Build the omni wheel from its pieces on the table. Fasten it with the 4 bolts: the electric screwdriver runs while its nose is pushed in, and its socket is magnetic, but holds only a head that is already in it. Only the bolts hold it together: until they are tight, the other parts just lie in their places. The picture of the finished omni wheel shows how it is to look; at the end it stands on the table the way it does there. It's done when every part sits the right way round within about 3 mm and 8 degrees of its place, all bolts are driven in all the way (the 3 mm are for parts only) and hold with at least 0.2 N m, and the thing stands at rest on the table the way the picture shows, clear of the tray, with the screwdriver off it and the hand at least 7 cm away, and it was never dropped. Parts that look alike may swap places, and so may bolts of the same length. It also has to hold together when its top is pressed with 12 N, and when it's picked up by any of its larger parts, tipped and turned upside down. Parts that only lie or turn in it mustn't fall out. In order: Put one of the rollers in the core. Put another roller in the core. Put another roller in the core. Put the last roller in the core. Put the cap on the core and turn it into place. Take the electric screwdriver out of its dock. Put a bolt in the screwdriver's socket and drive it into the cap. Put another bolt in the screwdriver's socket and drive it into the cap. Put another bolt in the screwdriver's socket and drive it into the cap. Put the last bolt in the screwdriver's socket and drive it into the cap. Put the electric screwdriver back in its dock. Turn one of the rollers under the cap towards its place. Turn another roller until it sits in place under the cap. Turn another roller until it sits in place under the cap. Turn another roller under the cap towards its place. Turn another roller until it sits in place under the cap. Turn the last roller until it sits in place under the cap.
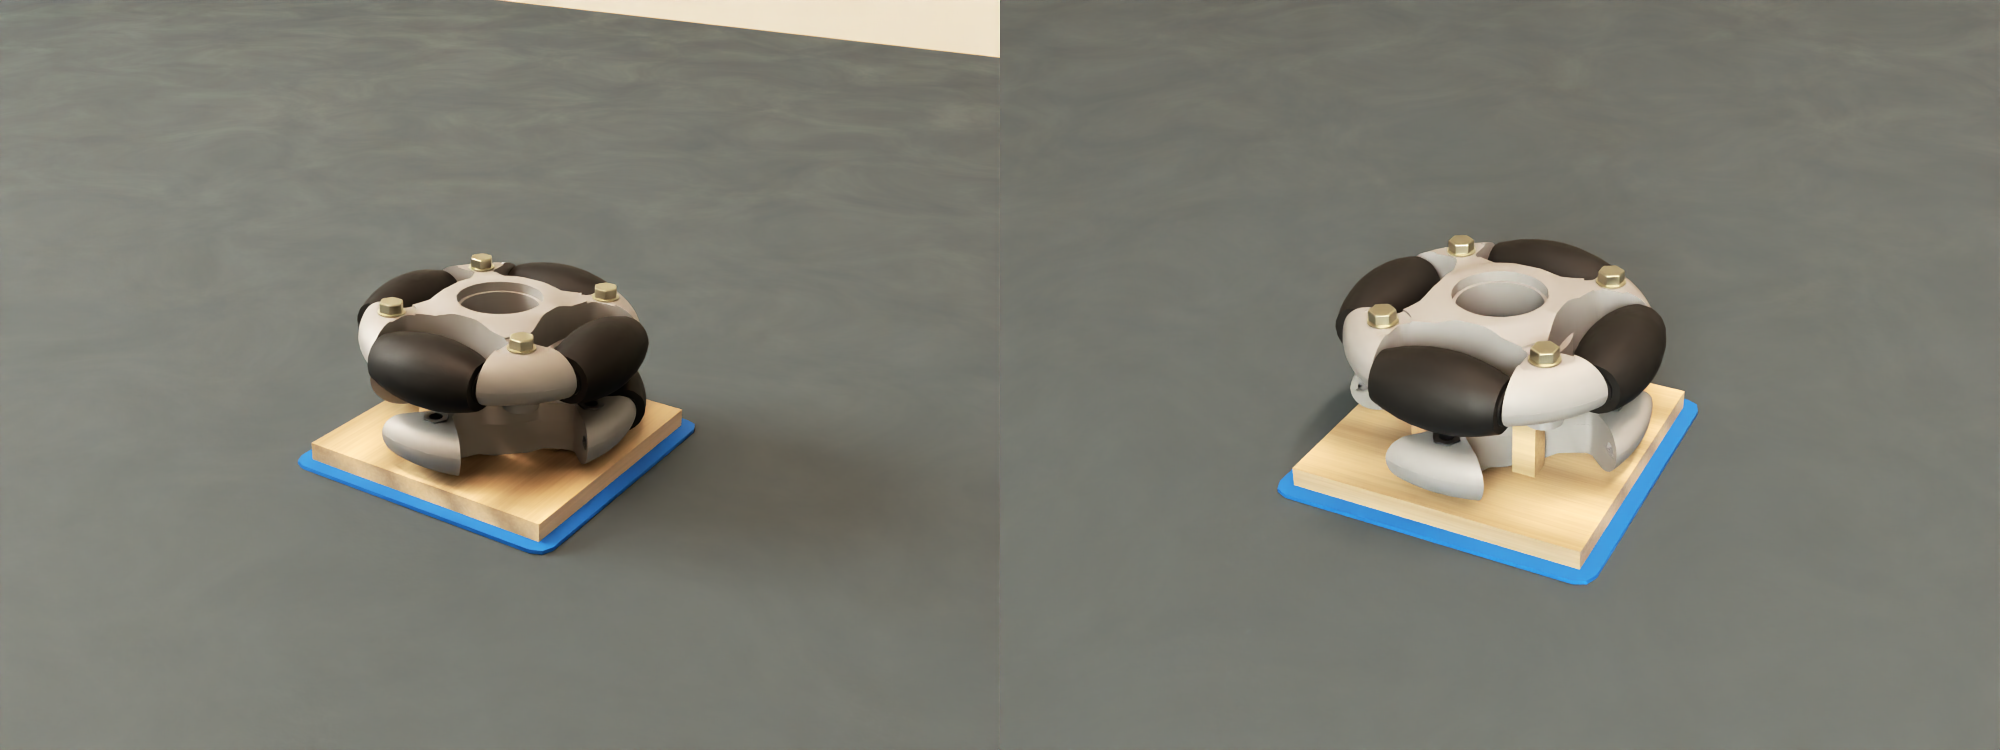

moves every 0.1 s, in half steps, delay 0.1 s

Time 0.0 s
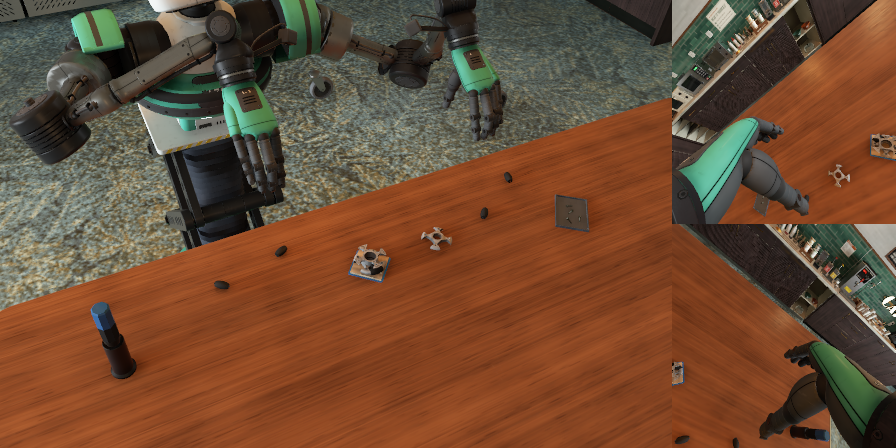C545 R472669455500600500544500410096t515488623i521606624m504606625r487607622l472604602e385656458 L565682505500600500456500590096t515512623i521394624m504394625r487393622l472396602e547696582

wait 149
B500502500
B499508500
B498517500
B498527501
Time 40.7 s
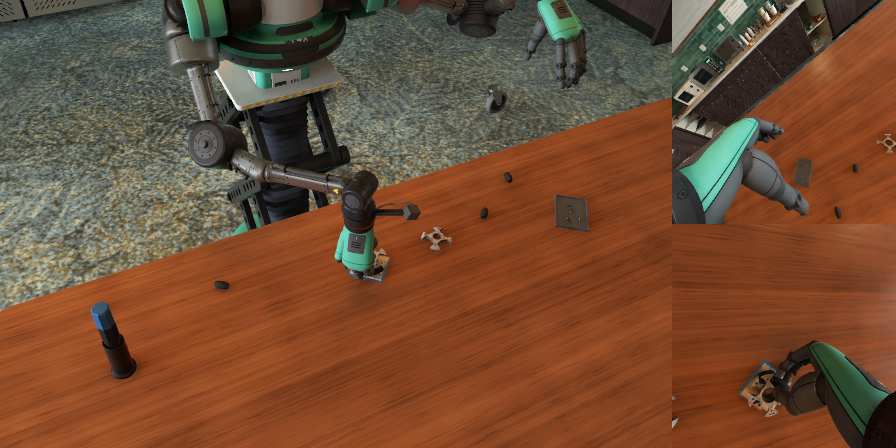C545 R521749473521580556483559421010t516536623i524561625m507562625r490543556l478542551e437703506 L610670533500600500456500590096t515512623i521394624m504394625r487393622l472396602e591680615

R494470503492502471500
R496476503493502477500
R498486502496502486500
hold
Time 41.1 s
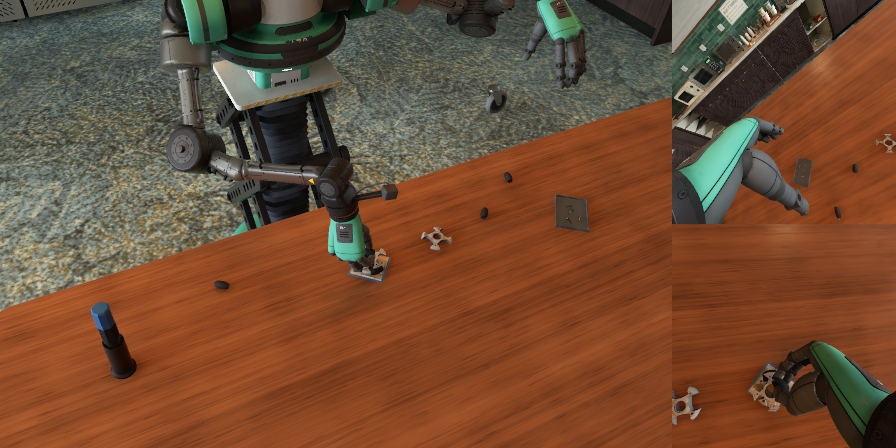C545 R520744474537578550492556418010t516536623i524561625m506561625r490543556l478542551e428707508 L609669533500600500456500590096t515512623i521394624m504394625r487393622l472396602e591680615

hold
hold
hold
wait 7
Rt501513496m500492496
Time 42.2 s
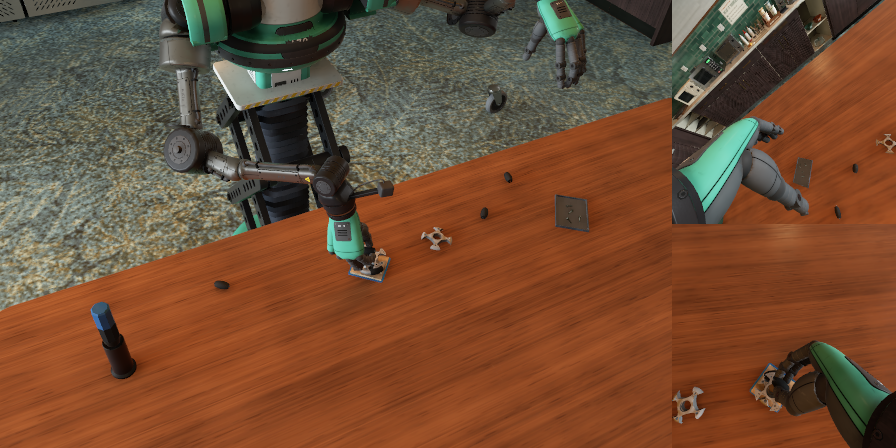C545 R520743474538578550493556418010t516536623i524561625m506561625r490543556l478542551e428707508 L610669533500600500456500590096t515512623i521394624m504394625r487393622l472396602e591680615

hold
hold
hold
hold
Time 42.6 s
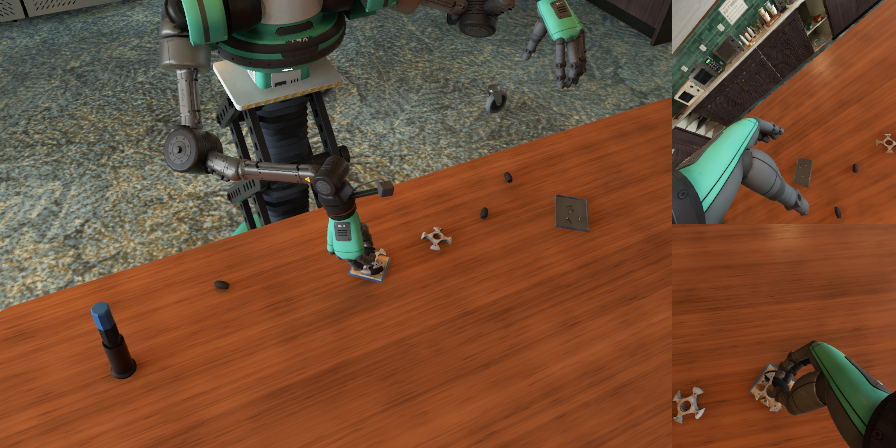C545 R520743474538578550493556418010t516536623i524561625m506561625r490543556l478542551e428707508 L610670533500600500456500590096t515512623i521394624m504394625r487393622l472396602e591680615

hold
Rt501513495
R498504500500498500500
R496518501
R496530499498496500500
R496534499498496502500
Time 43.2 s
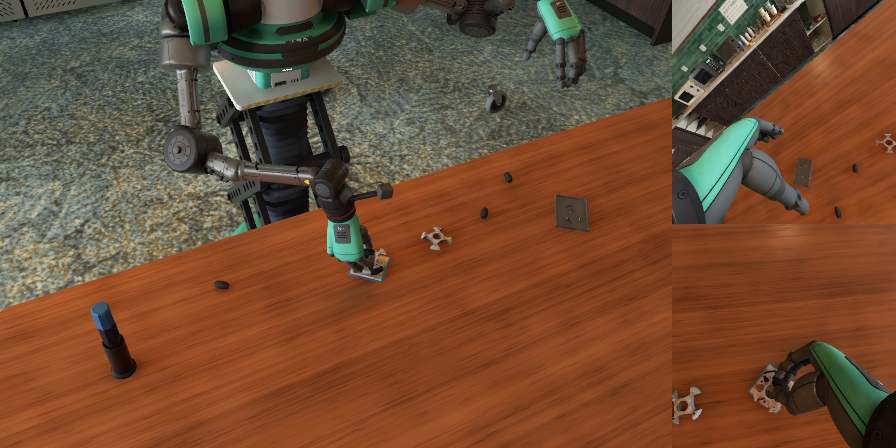C545 R520747474537578550494556417010t517536623i524561625m506561625r490543556l478542551e427708509 L610670533500600500456500590096t515512623i521394624m504394625r487393622l472396602e591680615

R498532498498496502500
R498522500
R500512502
R498508500500500502500
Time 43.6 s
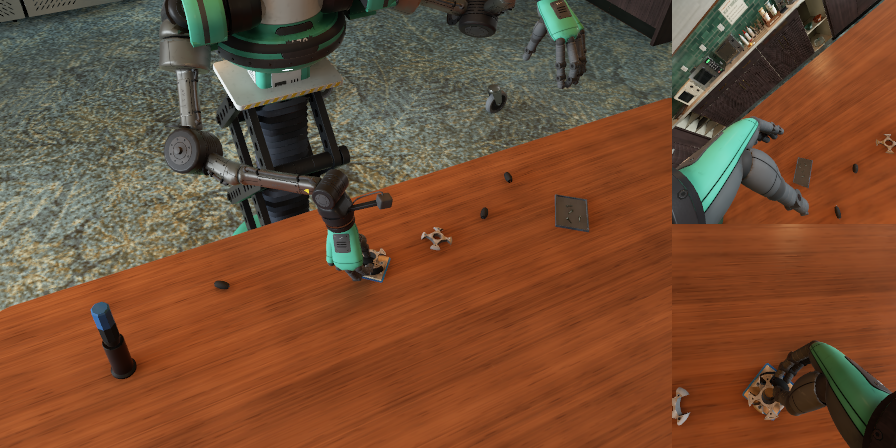C545 R519752473536579551495555417010t517536623i524561625m506561625r490543556l478542551e427709510 L610670533500600500456500590096t515512623i521394624m504394625r487393622l472396602e591680615

R498506500503500506500m500493497
R498506500506500513500
R500508500507500519500
R502510500507500525500
